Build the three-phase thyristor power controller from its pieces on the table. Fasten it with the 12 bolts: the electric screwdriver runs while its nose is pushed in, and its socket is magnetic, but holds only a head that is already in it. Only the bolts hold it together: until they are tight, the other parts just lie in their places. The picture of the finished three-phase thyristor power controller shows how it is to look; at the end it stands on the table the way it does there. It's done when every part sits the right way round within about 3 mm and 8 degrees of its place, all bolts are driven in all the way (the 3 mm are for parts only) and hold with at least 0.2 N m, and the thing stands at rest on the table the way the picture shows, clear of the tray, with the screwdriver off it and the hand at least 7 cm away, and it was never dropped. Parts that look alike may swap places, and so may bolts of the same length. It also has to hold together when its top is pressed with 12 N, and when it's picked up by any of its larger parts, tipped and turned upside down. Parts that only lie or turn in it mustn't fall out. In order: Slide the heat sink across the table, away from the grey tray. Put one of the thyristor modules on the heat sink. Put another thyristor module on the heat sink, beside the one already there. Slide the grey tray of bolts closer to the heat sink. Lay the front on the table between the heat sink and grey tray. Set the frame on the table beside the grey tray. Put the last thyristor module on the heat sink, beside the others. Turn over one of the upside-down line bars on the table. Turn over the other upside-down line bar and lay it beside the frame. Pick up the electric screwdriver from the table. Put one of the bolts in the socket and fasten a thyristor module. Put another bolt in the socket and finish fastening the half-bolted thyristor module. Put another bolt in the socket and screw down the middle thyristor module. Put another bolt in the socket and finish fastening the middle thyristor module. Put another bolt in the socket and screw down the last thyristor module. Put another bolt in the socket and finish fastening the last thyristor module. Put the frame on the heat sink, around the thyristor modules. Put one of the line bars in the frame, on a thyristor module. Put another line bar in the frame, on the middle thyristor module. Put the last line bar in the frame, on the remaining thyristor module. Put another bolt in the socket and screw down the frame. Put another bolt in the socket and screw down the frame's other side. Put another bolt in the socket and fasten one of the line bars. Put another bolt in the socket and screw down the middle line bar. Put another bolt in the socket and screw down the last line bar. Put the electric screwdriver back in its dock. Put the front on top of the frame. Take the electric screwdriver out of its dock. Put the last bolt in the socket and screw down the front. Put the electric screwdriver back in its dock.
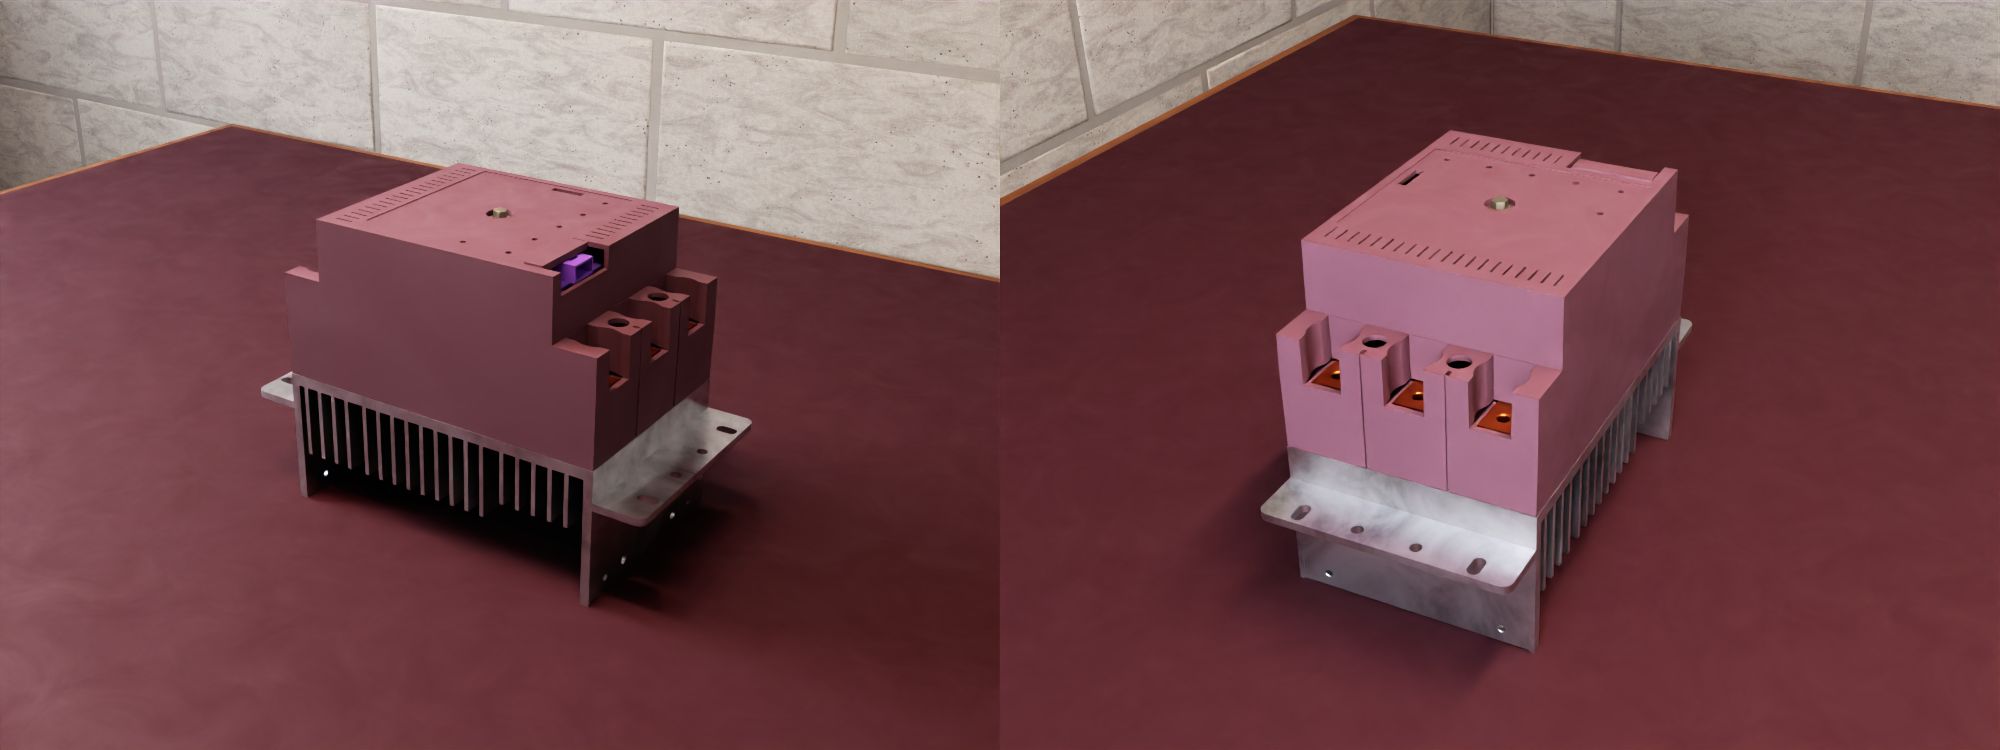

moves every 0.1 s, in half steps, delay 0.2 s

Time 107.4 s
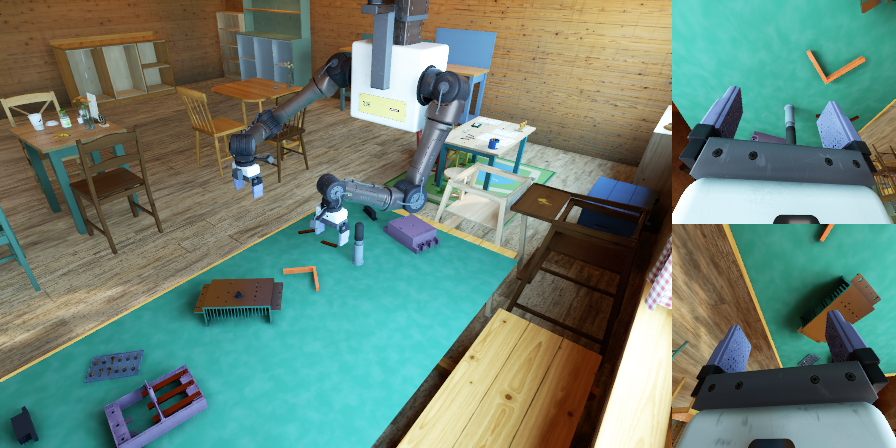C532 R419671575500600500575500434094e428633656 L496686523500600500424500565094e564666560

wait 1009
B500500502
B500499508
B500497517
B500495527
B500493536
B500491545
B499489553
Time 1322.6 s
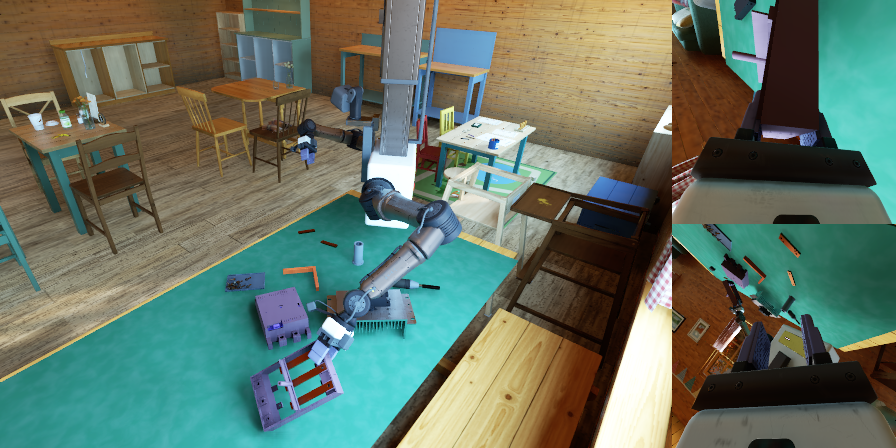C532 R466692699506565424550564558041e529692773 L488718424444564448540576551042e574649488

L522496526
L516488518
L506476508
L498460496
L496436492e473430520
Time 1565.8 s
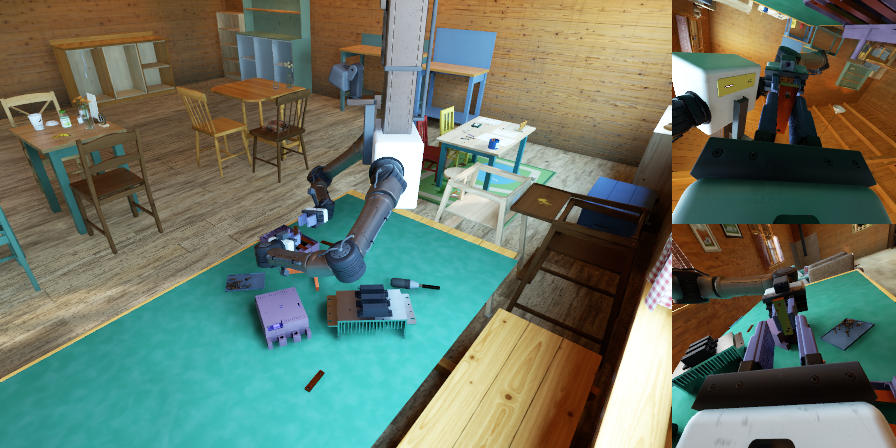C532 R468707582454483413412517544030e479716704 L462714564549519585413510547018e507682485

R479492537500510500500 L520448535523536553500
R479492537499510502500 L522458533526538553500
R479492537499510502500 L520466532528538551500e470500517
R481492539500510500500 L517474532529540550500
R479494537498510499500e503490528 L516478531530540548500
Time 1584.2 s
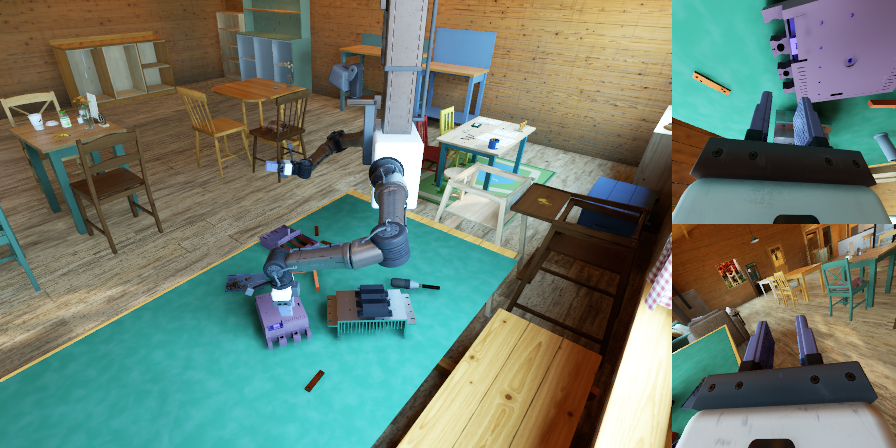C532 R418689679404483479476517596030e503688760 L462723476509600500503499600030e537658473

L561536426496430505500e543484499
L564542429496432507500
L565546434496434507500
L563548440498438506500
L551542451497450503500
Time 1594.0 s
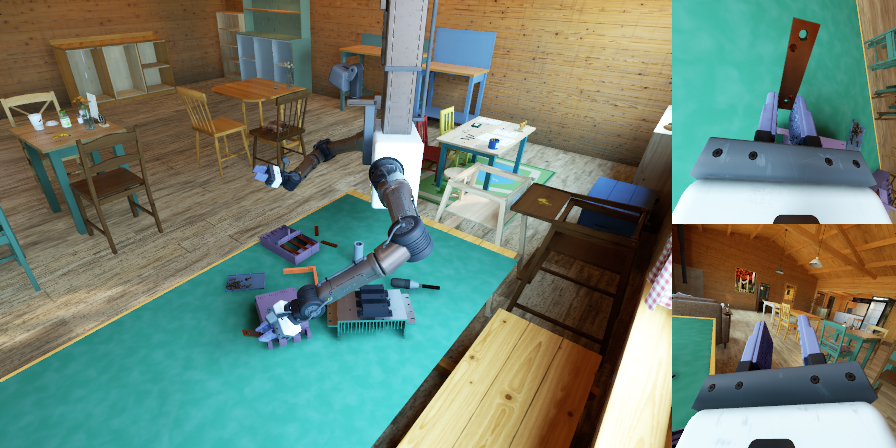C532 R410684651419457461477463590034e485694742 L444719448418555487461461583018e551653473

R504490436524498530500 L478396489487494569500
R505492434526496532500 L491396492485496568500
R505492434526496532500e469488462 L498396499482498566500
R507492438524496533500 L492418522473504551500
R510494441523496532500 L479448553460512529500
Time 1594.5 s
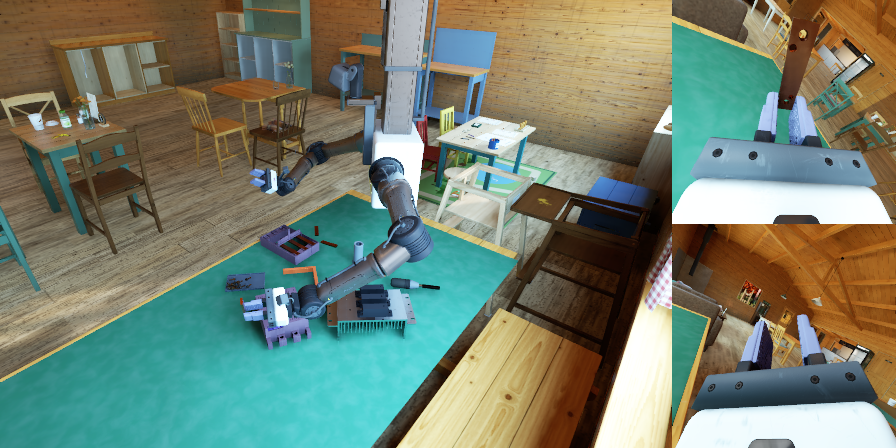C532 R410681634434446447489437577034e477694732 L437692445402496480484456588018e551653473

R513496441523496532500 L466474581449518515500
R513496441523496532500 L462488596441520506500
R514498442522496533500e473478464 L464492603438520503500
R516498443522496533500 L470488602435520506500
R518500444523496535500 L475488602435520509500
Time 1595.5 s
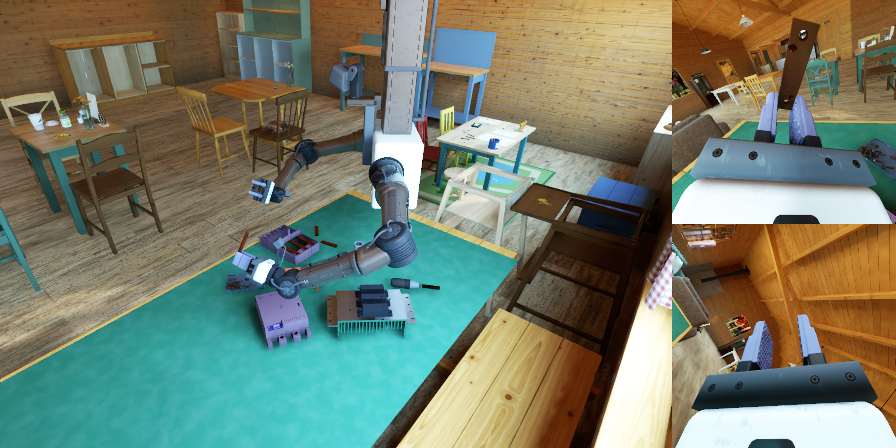C532 R418680603475444421532418548034e464685712 L425679490411471534516552584018e541658473

R521510455517494535500 L500494591442516530500
R522510458517494535500 L503494588442516532500
R519510461516494537500 L505494585443516534500
R521510463516494537500e485464464 L508496582445516538500
R521512463516492537500 L510496579447516539500
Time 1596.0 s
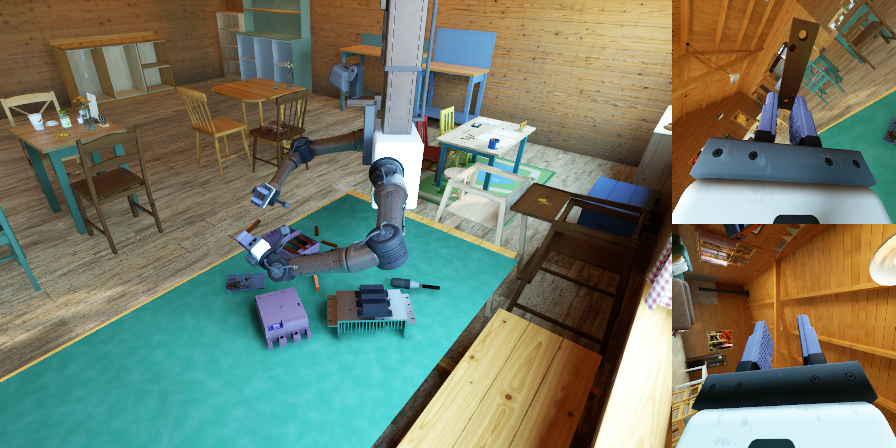C532 R424683592496453412556426537034e460679703 L424677514425476561505591542018e535660474

R519514464516492537500 L511498571448516540500
R517516467516492537500 L512500570450516544500
R518516468516492537500 L512500567452516546500
R516514472516490537500 L513500566453516547500
R513516472515490536500 L514500564456516547500
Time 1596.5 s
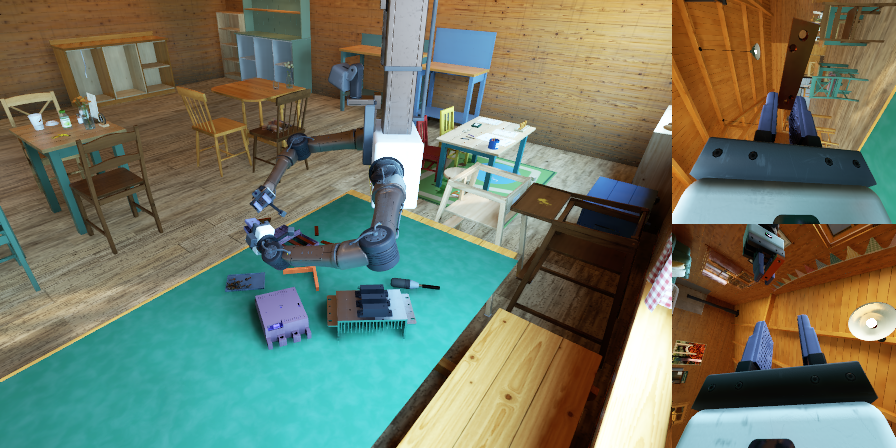C532 R429686582516469406576443532034e456671694 L427677534443485581471596497018e530662475

R512514473513490534500 L516500560456516550500
R512516473511492530500 L517502558458516551500
R510510472509494520500 L518502554459518552500
R510504472505498512500 L516502550461518551500
R509498474 L515502541466516544500e481494505
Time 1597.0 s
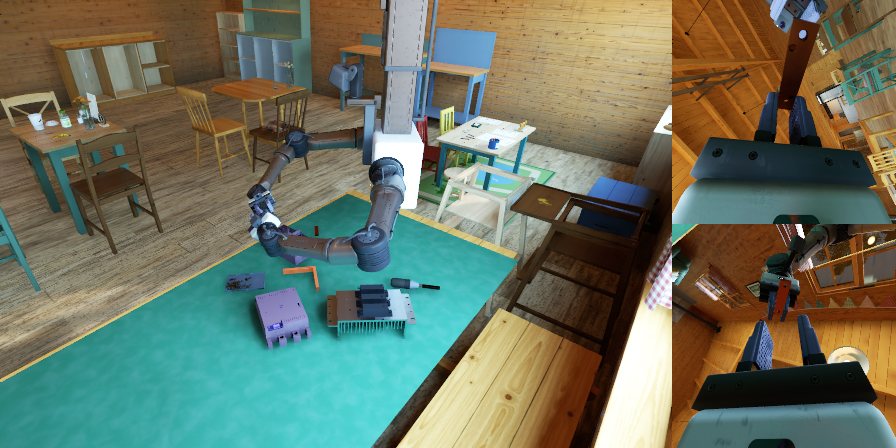C532 R432690575531487406587465533034e455664685 L431678550459498591431566470018e524664476

R509496476 L512502533475512536500
R507498485 L507502519484508523500
hold
hold
hold
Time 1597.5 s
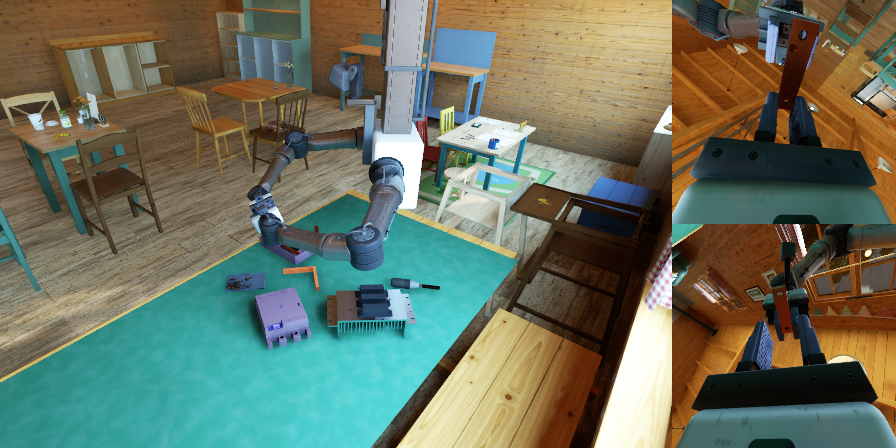C532 R435690569532490406588467533034e455663680 L434678558468509594411532467018e520663477

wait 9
R501498493
R505498478
R509496464
R514494452
R516494453
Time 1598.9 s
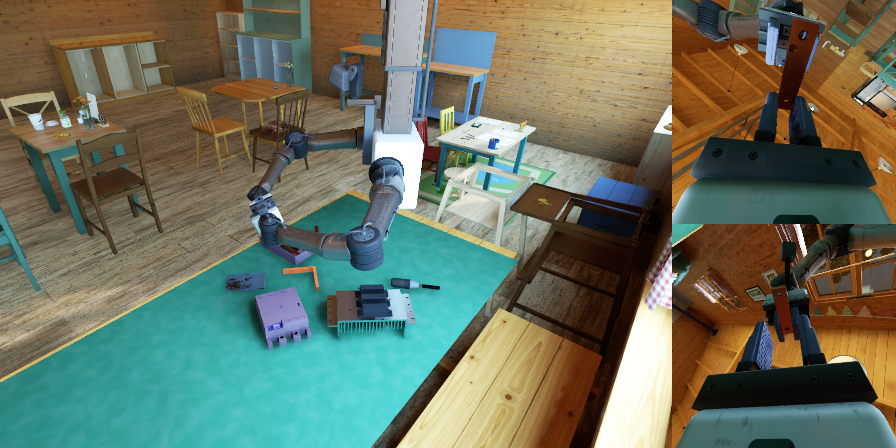C532 R435690569532490406588467533034e455663678 L434678558468509594411533467018e520663477

R512496463
R507498479
hold
hold
R500500500500500500466
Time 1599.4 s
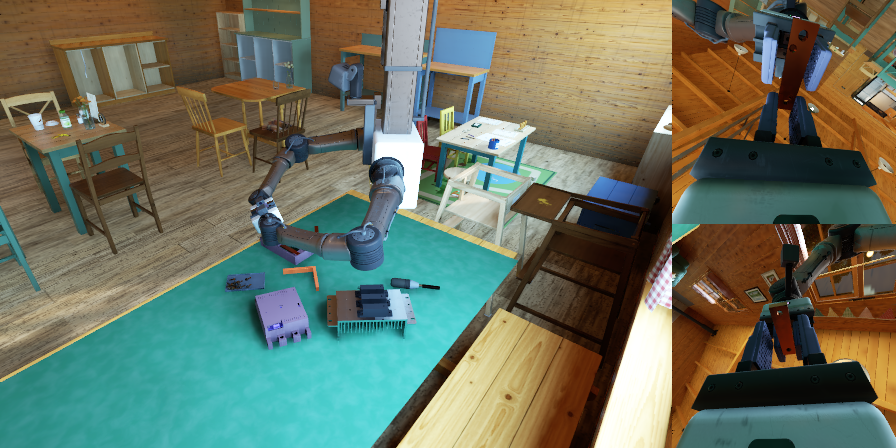C532 R438689558532490406588467533034e456664671 L434678558468509594411533467018e520663477

hold
hold
hold
hold
hold
hold
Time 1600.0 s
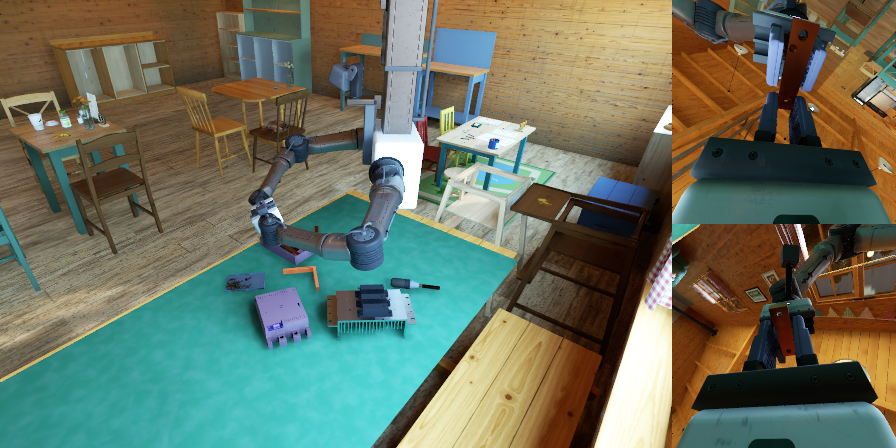C532 R438689558532490406588467533019e456664670 L434678558468509594411533467018e520663477

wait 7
L500498500500500500515
L502498501500500500512
L504496498
L510496482
L513496462
L520496441
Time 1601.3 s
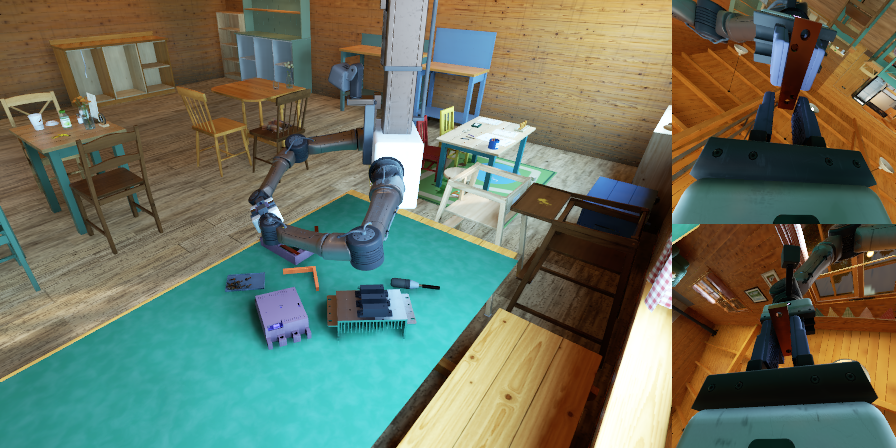C532 R438689558532490406588467533018e456664670 L434678558468509594411533467029e521663477

L524492434
L520494441
L513496459
L505500481
L501500496
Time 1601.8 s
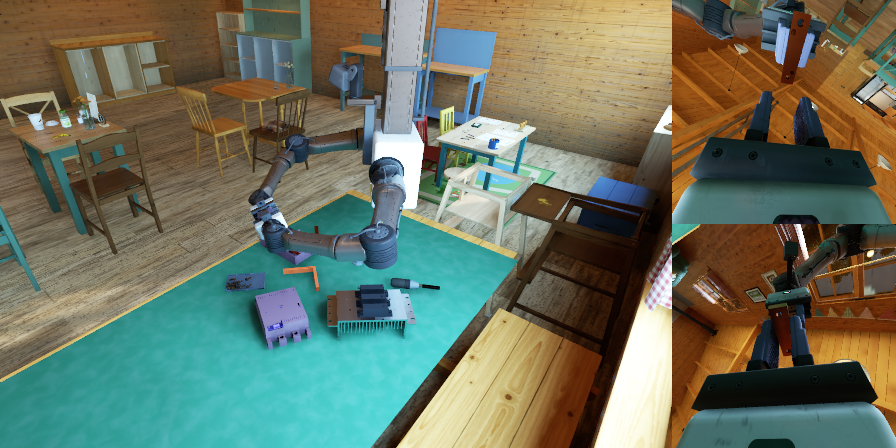C532 R438689558532490406588467533018e456664670 L439676545468509594411533467030e530660474

hold
hold
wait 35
R501490498500500497500
R501466498495500491500
R503440497490502481500
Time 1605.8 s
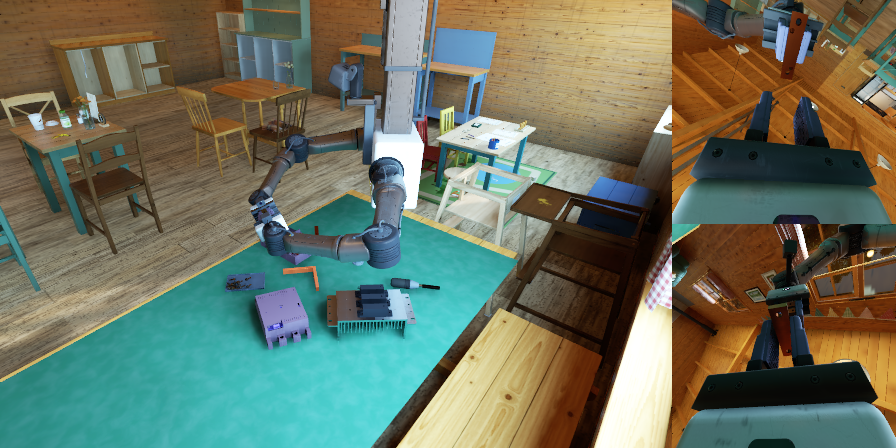C532 R438689558532490406588467533018e456664670 L440676542468509594411533467030e531659474

R505414497486502473500
R507396495481502466500
R502388494478502461500
R495388496475504456500
R492390501473506451500e500518510
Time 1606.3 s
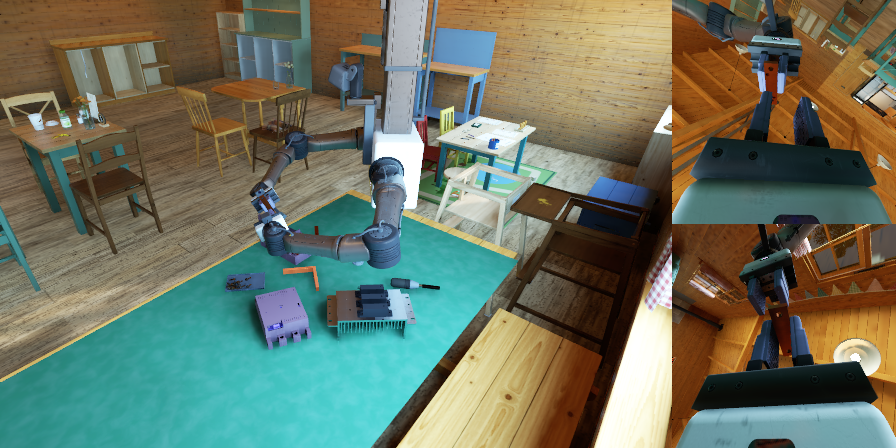C532 R439674557528478407583456535018e456661673 L440676542468509594411533467030e532659474

R488396505472508446500
R482402509470510442500
R474412512467512439500
R466430513469514438500e523598475
R463448516472514440500
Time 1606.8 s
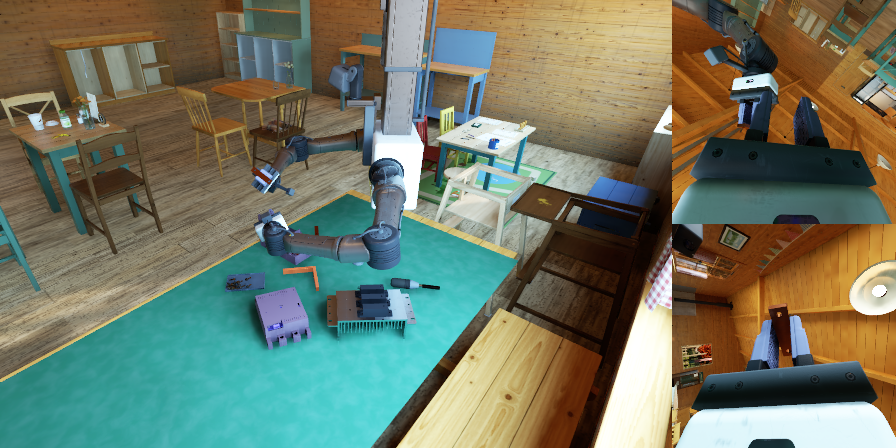C532 R437646557507449414560433544018e456668675 L440676542468509594411533467030e532660474

R465466517476514444500
R465482517478514448500e530564460
R466496519478516445500e507510482
R462510521480518439500e487470503
R462530521484520435500e480454512
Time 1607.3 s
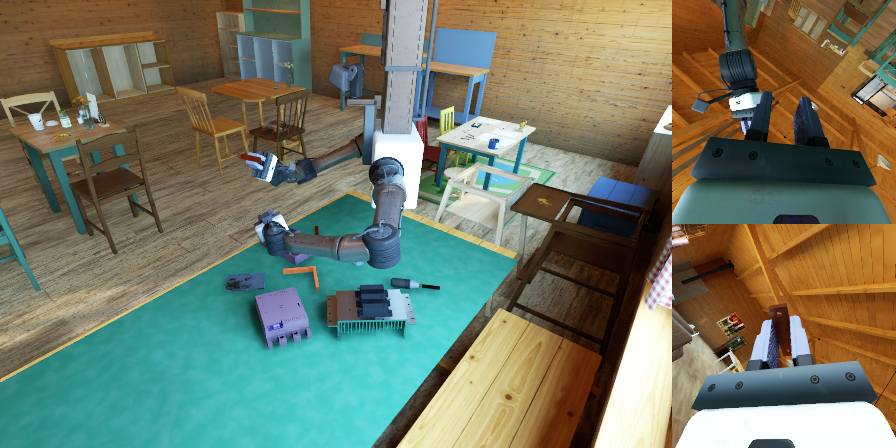C532 R427631562461437433524423559018e463691666 L440676542468509594411533467030e531659474

R469546521487520434500e484458507
R478564521488520433500e492472501
R486576520491520433500e501492493
R497588519494520435500e502498491
R509600518497520435500
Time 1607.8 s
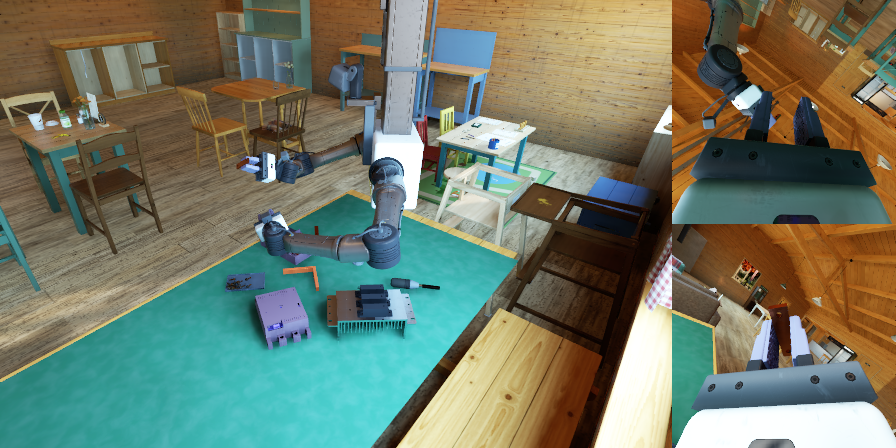C532 R419638567424458449494427568018e460683667 L440676542468509594411533467030e532660474

R520606517500518438500
R531612516501516439500e516536484
R541610513504514441500e509520492
R547604513506512445500
R551604514507510448500
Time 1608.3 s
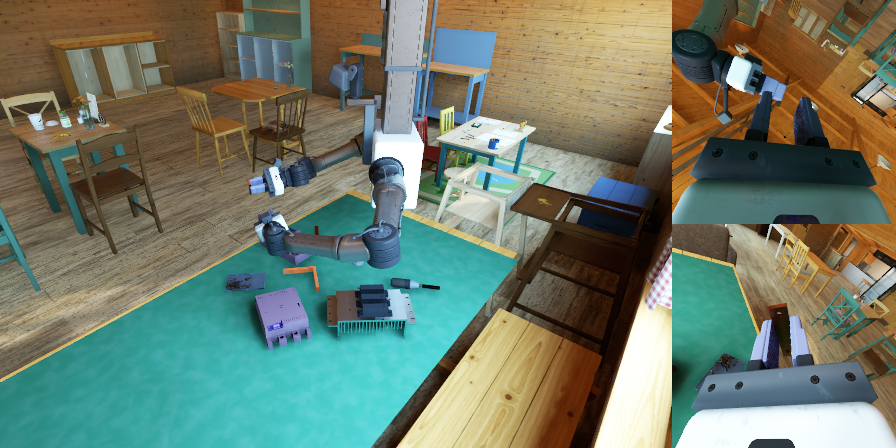C532 R422666572407513466465443574018e463689664 L440676542468509594411533467030e531659474

R557604513507510451500
R561598514508508452500
R565594515511506452500e518532497
R568586515511504455500e507516504
R570580516512502458500e503510505
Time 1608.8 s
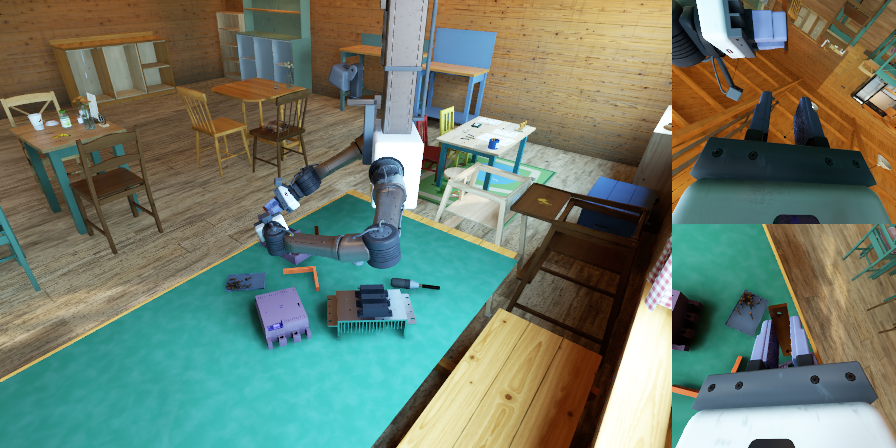C532 R437694576420556477449459575018e468699662 L440676542468509594411533467030e531659474

R573582516512502458500e501508508
R574582517513500456500e495498512
R577582517513500456500e491490514
R578578515512498458500e488484511
R579578514512496458500e490484509
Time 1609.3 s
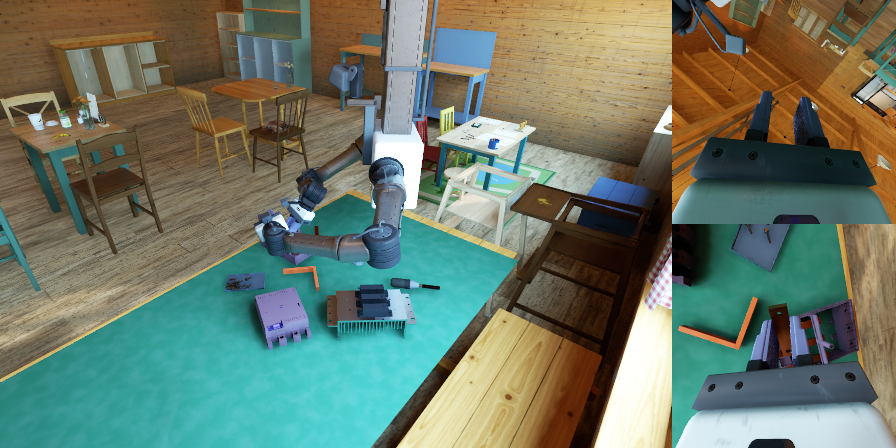C532 R456716580448584486437473573018e469702664 L440676542468509594411533467030e532660474

R575578516513496459500e502506507
R571580517513496462500
R570584516512494463500
R561578511509494471500
R546570510506496477500
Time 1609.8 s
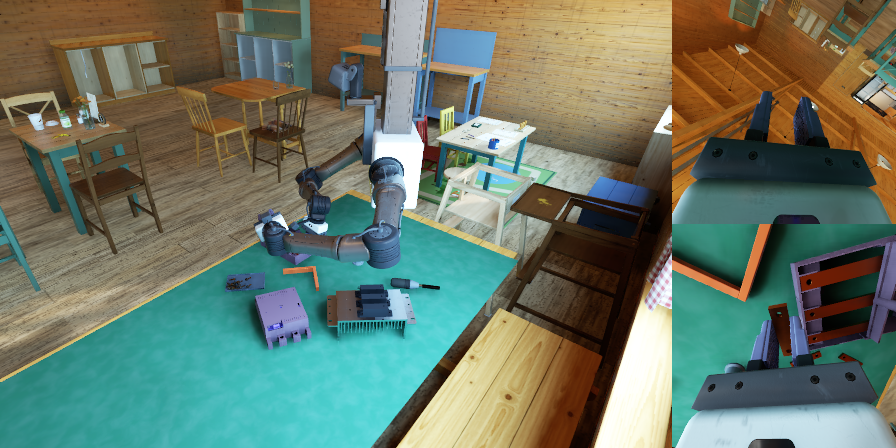C532 R476737584482598496428490569018e470703666 L440676542468509594411533467030e531660474

R528556507503498487500
R510544503
R503530500500500500500
R500518500
R500508500
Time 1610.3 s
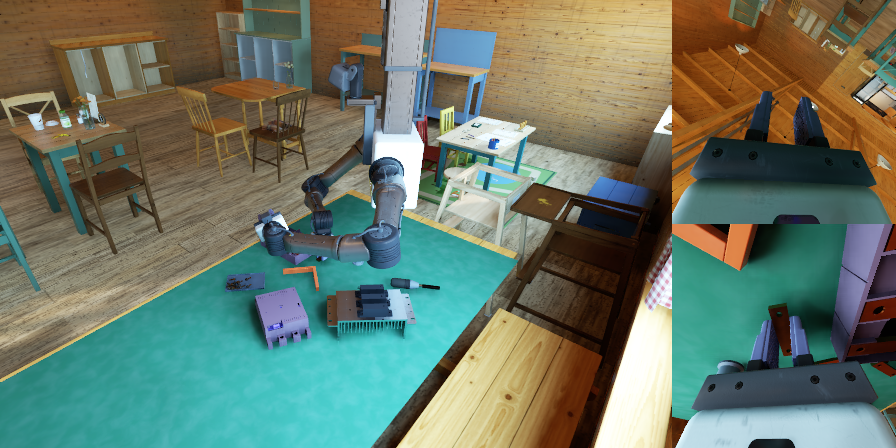C532 R487753587500600501425499566018e475713667 L440676542468509594411533467030e531660474

hold
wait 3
R500502500500500500514
R500504497500500500510
R500500497
R500482497499500502500
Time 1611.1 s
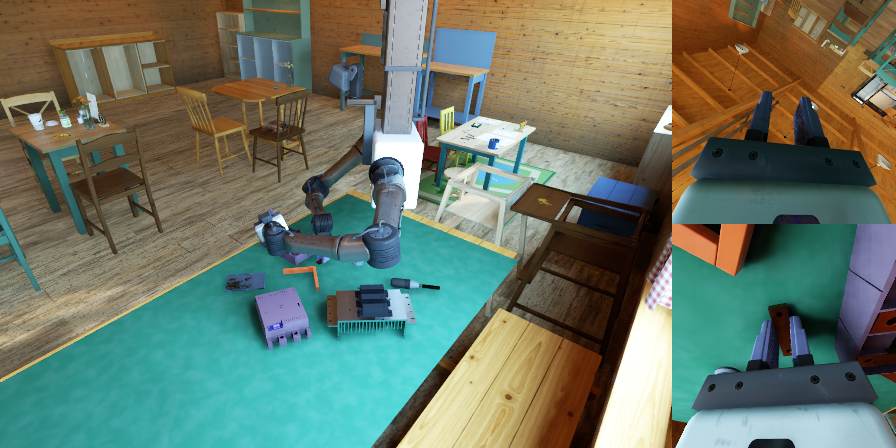C532 R487756586500600501425499566018e476713667 L440676542468509594411533467030e532660474

R500458497
R500432500
R500426500e468452492
R500450500
R498482499
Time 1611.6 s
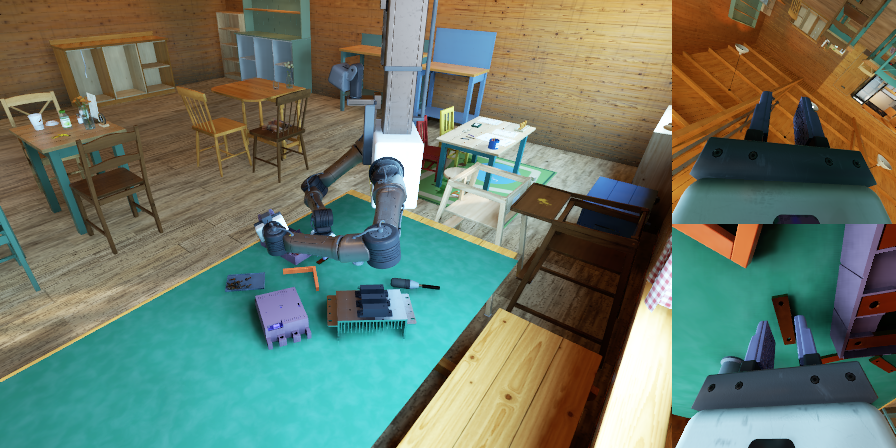C532 R487748586500600501425499566028e474711666 L440676542468509594411533467030e532660474

hold
hold
hold
hold
hold
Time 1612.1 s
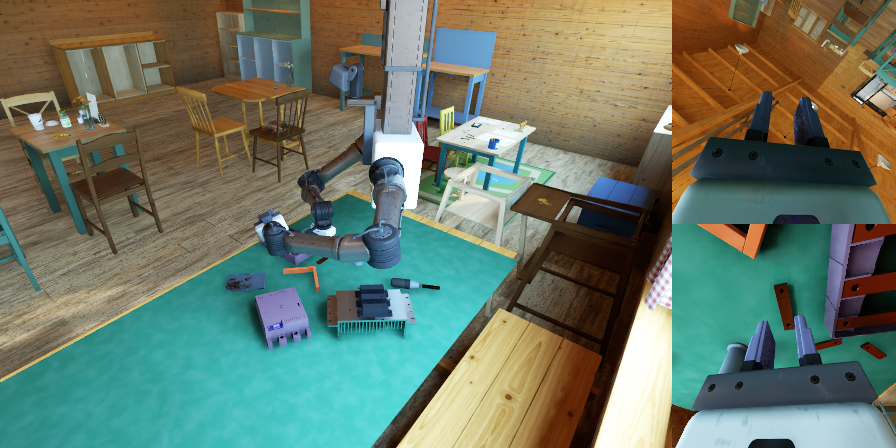C532 R487742586500600501425499566028e471705665 L440676542468509594411533467030e532660474

R502500501
hold
hold
hold
hold
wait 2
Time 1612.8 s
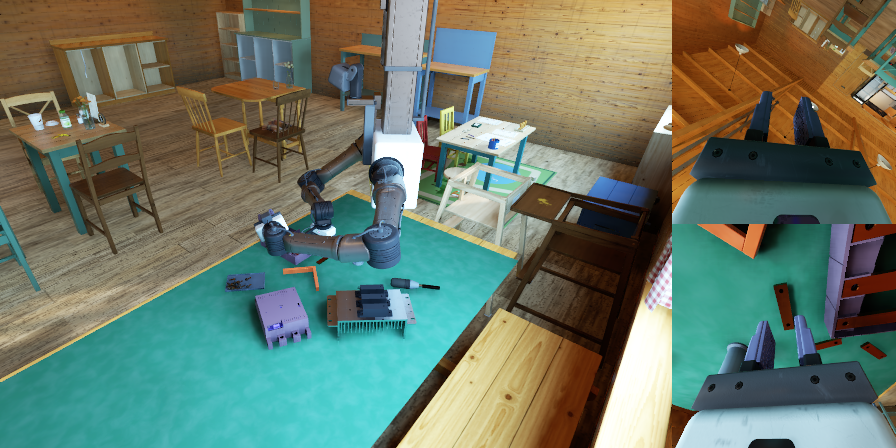C532 R487742586500600501425499566028e471706665 L440676542468509594411533467030e532660474

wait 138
R500498500 L502498501499502502500
R500494500 L511492509492510509500
R502490501 L522488518485520518500
R502488501e490484500 L531488528474530528500
R502490501e486476498 L539490535469536534500
R499490502e486474498 L541496532467540537500
R500490500 L542504524467540537500
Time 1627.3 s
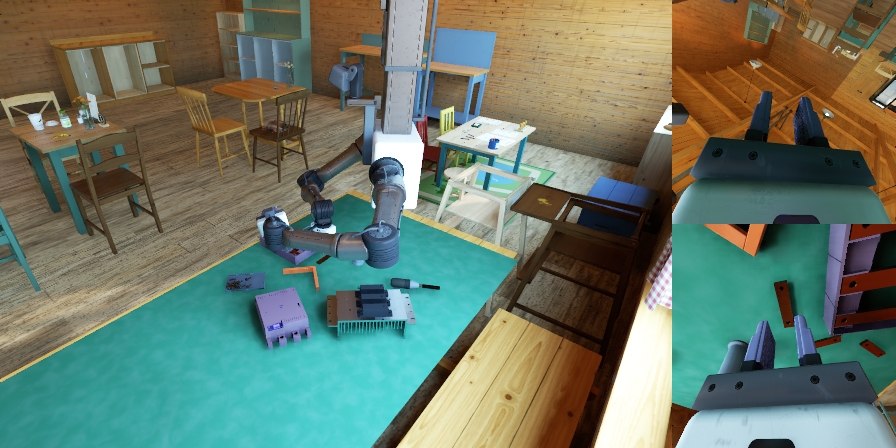C532 R487740586500600501425499566028e470704665 L444675546479516597405519477030e530659474

R500492500e493486499 L541508516467542537500
R501492498 L539514512465542536500
R500492500 L533520507466542534500
R500492500 L528526500466542534500
R500492500 L524530494465544533500
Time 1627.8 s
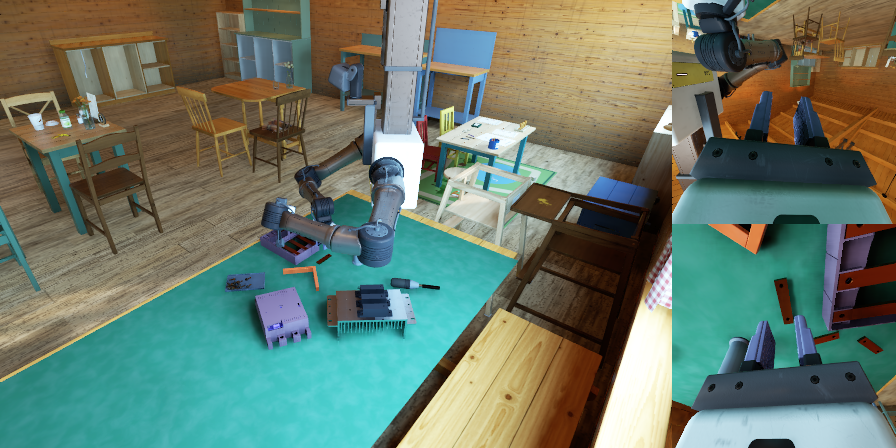C532 R487738586500600501425499566028e467699665 L455676552505543590402483513030e526659475

R500490500 L519532490465542533500
R498490499 L513534485463542532500
R498490499 L508536481463542532500
R500492500 L504536477462542531500e481494505
R500492500 L500536472460542529500
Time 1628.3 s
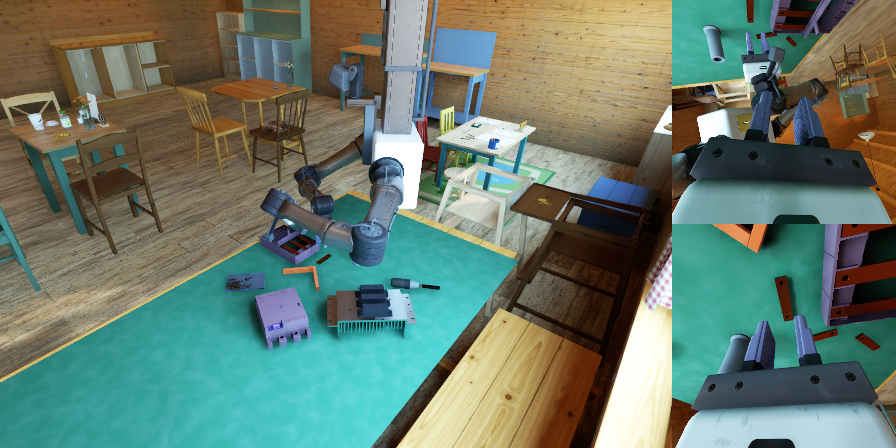C532 R487735586500600501425499566028e467698665 L461684550518572567424467556030e522659476

R500492500 L494536466459542528500
R500492500 L488536464459540528500
R500492500 L484536463459538528500
R500490500e491482498 L479536462457536527500
R500490500e486474498 L481532469462530521500
